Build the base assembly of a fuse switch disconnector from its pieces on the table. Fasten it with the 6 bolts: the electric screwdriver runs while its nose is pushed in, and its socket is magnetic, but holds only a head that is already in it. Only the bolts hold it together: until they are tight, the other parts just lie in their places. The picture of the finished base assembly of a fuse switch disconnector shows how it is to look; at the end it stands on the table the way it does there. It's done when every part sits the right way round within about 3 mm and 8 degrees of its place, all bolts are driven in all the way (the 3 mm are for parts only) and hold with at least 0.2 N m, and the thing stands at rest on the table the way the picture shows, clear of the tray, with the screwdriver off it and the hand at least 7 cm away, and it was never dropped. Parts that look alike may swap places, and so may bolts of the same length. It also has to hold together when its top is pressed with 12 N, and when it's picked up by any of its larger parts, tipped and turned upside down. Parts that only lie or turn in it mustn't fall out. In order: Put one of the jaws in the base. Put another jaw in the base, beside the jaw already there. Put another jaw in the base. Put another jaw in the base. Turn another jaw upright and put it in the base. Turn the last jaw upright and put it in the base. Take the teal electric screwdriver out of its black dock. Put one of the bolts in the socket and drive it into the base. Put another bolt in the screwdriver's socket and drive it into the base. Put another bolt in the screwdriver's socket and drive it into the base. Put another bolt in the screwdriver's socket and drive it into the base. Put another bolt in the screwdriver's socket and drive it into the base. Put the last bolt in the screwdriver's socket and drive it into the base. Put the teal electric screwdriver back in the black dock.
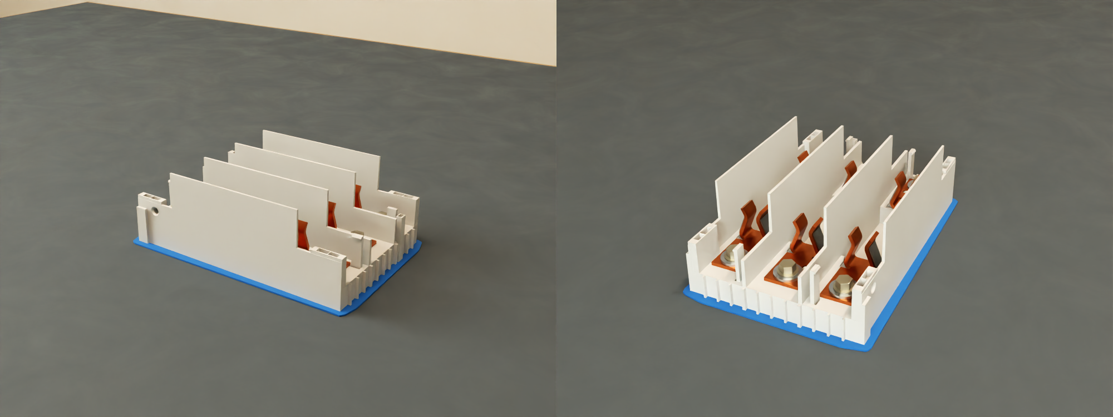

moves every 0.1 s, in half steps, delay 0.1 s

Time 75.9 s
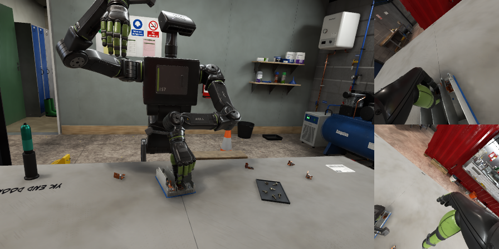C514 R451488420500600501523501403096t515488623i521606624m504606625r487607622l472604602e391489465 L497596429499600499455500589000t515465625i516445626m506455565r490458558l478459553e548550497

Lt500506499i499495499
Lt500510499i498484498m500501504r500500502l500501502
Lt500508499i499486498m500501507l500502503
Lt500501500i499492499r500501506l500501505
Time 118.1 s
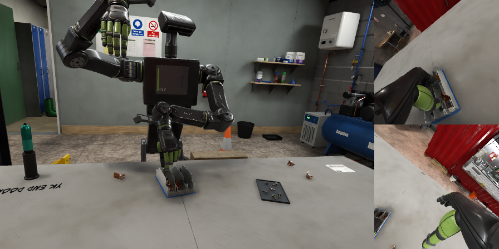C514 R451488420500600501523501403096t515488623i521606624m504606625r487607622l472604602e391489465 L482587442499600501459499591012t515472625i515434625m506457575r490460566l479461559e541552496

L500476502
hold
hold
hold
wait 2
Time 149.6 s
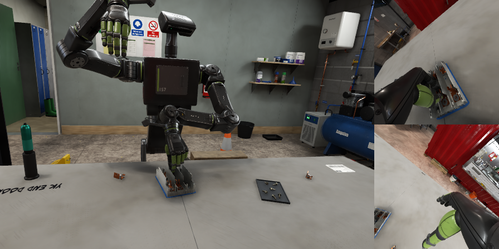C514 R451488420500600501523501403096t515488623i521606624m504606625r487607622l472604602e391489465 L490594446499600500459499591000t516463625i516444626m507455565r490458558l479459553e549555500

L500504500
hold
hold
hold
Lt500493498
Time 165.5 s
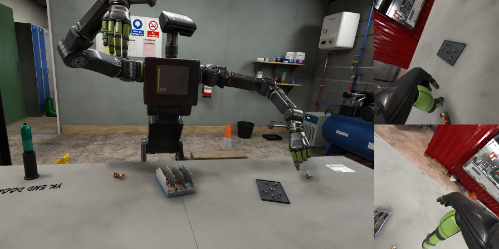C514 R451488420500600501523501403096t515488623i521606624m504606625r487607622l472604602e391489465 L623590464526595486542501591013t515473625i515434626m507456574r490460566l479461560e608517561

L563500512499514494500
L543498508498510496500
L524498506
L508498503500502498500
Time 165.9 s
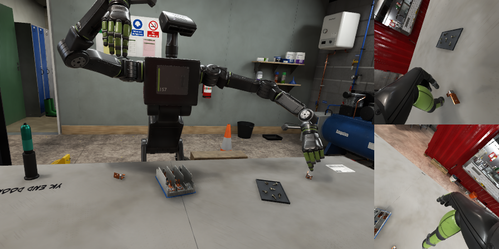C514 R451488420500600501523501403096t515488623i521606624m504606625r487607622l472604602e391489465 L638590466528594483552500586013t515473625i515434626m507456574r490460566l479461560e608520558

hold
hold
hold
hold
hold
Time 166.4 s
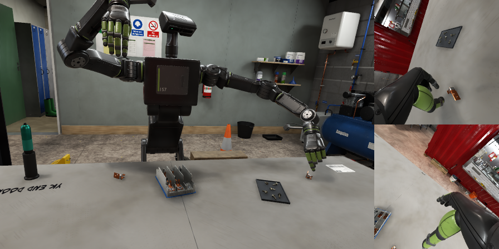C514 R451488420500600501523501403096t515488623i521606624m504606625r487607622l472604602e391489465 L639591466529594483552500585013t515473625i515434626m507456574r490460566l479461560e608520558

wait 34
L496498502
L494502501
L492510503e500498496
L490520501
L490526501500502498500
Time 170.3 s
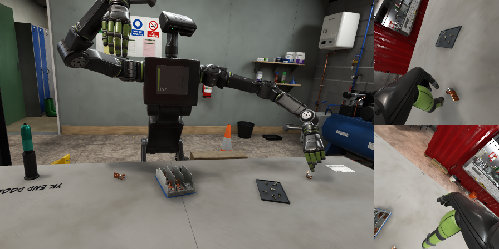C514 R451488420500600501523501403096t515488623i521606624m504606625r487607622l472604602e391489465 L638593466529594483552499585013t515473625i515434626m507456574r490460566l479461560e608520557

L492528501
L496524500
L496518500
L496510502
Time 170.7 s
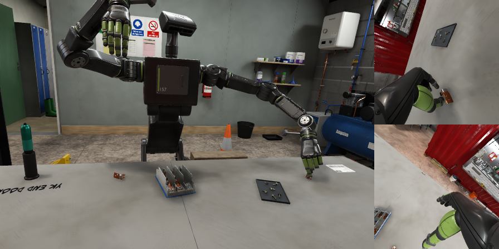C514 R451488420500600501523501403096t515488623i521606624m504606625r487607622l472604602e391489465 L637598466529594483553499585013t515473625i515434626m507456574r490460566l479461560e607523556

hold
hold
hold
hold
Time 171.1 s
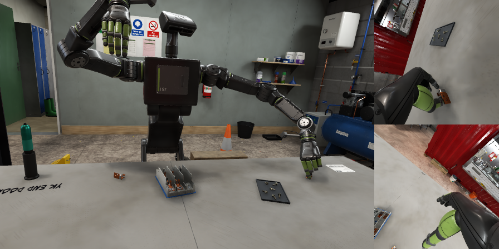C514 R451488420500600501523501403096t515488623i521606624m504606625r487607622l472604602e391489465 L636600466529594483553499585013t515473625i515434626m507456574r490460566l479461560e607524556

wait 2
L498500500
L498504500
L496506502
L496504502
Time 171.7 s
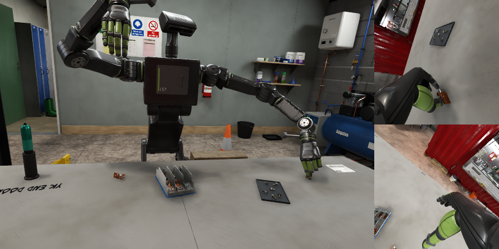C514 R451488420500600501522501403096t515488623i521606624m504606625r487607622l472604602e391489465 L637601466529594483553499585013t515473625i515434626m507456574r490460566l479461560e607524555

hold
hold
L498496502
hold
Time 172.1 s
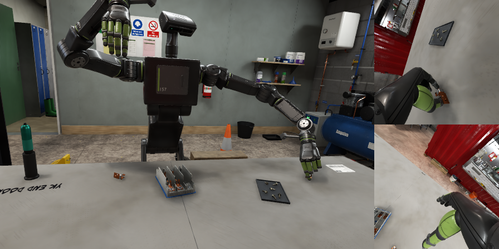C514 R451488420500600501523501403096t515488623i521606624m504606625r487607622l472604602e391489465 L636601466529594483553499585013t515473625i515434626m507456574r490460566l479461560e607524555

hold
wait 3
Lt500496500i500504500
L498498500t500494500i500506500
Li500506500
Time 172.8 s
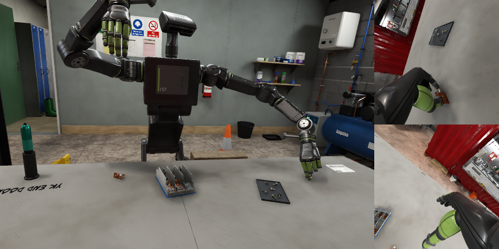C514 R451488420500600501523501403096t515488623i521606624m504606625r487607622l472604602e391489465 L636601466529594483553499585012t515472625i515435626m507456574r490460566l479461560e607524555

Lt500495500i501506500
Lt500495500i501507500
Lt500495500i501507500
Lt500495500i501508499
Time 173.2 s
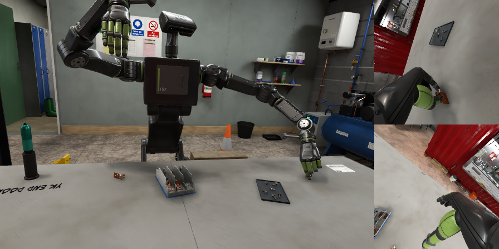C514 R451488420500600501522501403096t515488623i521606624m504606625r487607622l472604602e391489465 L636601466529594483553499585002t515466625i516441626m507456574r490460566l479461560e607524555

Lt500497499i501505498
Lt500492497i501509496m500501498r500500498l500500498
Lt501490496i502510496m500500497r500500497l500500497
Ll501500497
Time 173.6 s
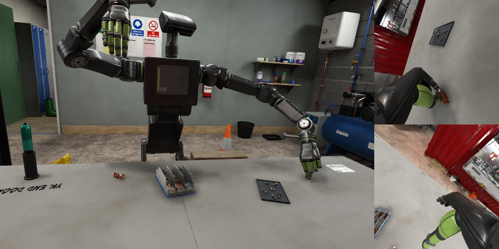C514 R451488420500600501522501403096t515488623i521606624m504606625r487607622l472604602e391489465 L636601466529594483553499585000t515465625i516445626m507456574r490460565l479461559e607524555

Lm500500497r500500497l501500497
Lm500500497r500500497
L498496502m500500497l500500498
L500490502m500500497r500500497l500500498
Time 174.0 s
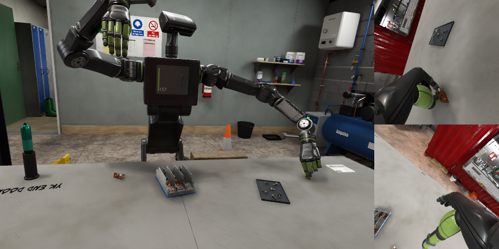C514 R451488420500600501523501403096t515488623i521606624m504606625r487607622l472604602e391489465 L636601466529594483553499585000t515463624i517445626m507456569r491460561l479461555e607524555

L500480502m500500497l500500498
L500464502498498500500m500500497r500499497l500499498
L491456507m500500497l500499498
L476460516500500500500m500500497
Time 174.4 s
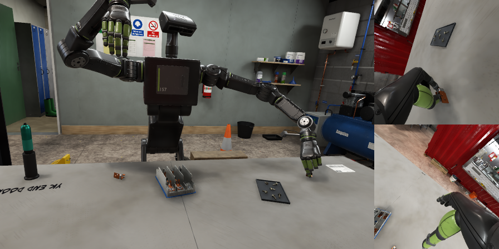C514 R451488420500600501523501403096t515488623i521606624m504606625r487607622l472604602e391489465 L637598466529594483552499585000t515463624i517445626m507456566r491460558l479460553e607522556

L455472530m500499498r499499499l500499499
L436488544
L425500553r499499499l500499499
L425508553r500499499l500499499
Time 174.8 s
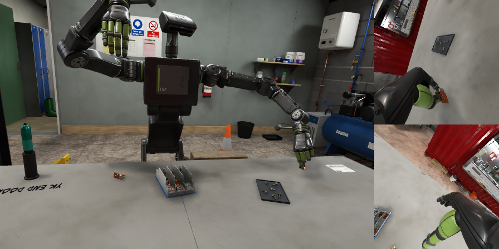C514 R451488420500600501523501403096t515488623i521606624m504606625r487607622l472604602e391489465 L628592472529594483552499585000t515464624i517445626m507455563r490458557l478459552e609515565

L438514545
L457522528500500502500r500499499
L477524514
L489520505t502491497
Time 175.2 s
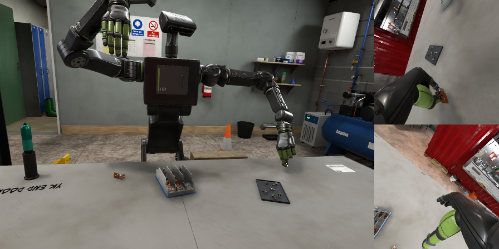C514 R451488420500600501523501403096t515488623i521606624m504606625r487607622l472604602e391489465 L615596481529594483552500585000t515463624i517445626m507455563r490458556l478458551e608509572

L496510500
hold
L498498502
hold
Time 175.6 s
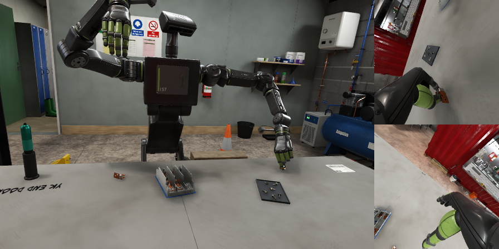C514 R451488420500600501523501403096t515488623i521606624m504606625r487607622l472604602e391489464 L614599481529594483552500585000t516463624i517445626m507455563r490457556l478458551e608510571

L498498502
hold
L498500502
L498502502
L496504500i501509497
L498506500
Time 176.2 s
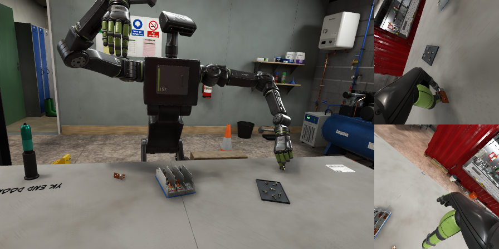C514 R451488420500600501522501403096t515488623i521606624m504606625r487607622l472604602e391489465 L614600482529594483552500585000t516463624i517445626m507455563r490457556l478458551e608511571

L498508502
L498508502
L498496502
L498496502
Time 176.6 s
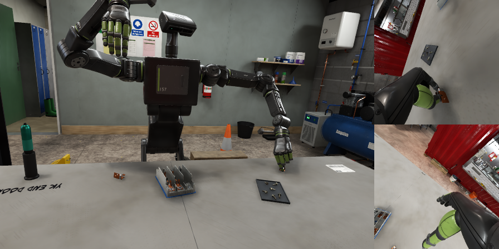C514 R451488420500600501523501403096t515488623i521606624m504606625r487607622l472604602e391489465 L614601481529594483552500585000t516464624i516445626m507455563r490457556l478458551e608512571

hold
hold
hold
hold
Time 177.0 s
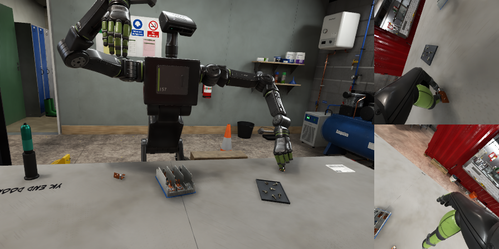C514 R451488420500600501523501403096t515488623i521606624m504606625r487607622l472604602e391489465 L614601481529594483552500585000t516464624i516445626m507455563r490457556l478458551e608512571

hold
Lt501492498i501508498
Lt500496499i500503499
Lt500501500i500499500
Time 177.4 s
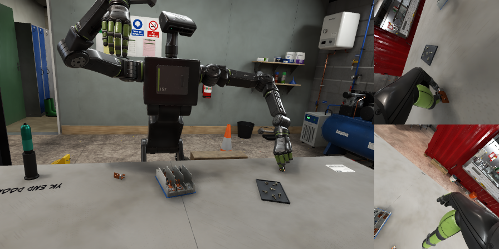C514 R451488420500600501523501403096t515488623i521606624m504606625r487607622l472604602e391489465 L614601481529594483552500585000t516464624i516445626m507455563r490457556l478458551e608512571

Lt500502500i500497500
Lt500504500i500495500
Lt500509500i499488500m500500502r500501502l500501501
Lt500509500i499490500m500501506r500502506l501502505
